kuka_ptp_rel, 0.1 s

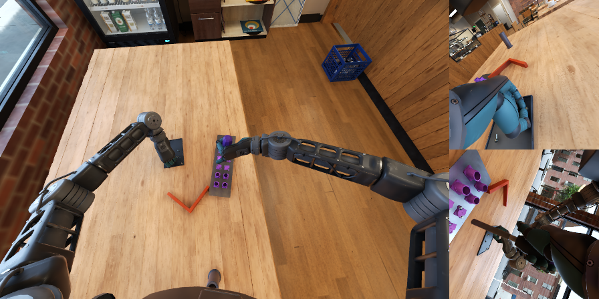R joints 79 40 -104 105 -5 22 -5, 483 69 193, 59 75 -29, -79 62 0, 0, tips 66 95 79, 21 30 72, 5 27 64, -12 29 63. L joints 38 44 -48 77 87 -104 -115, 440 310 -2, -6 6 -100, 77 63 0, 0, tips 18 -38 106, 19 -54 108, 6 -44 74, -10 -40 66. Torso joints 324. Base. Head 7 66. Camera 219 7 706, 41 5 -91, 12 -99 0

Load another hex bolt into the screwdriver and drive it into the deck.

L: SET_thumb({thumb_x 0.1, thumb_y 1.6, thumb_z 0.0})
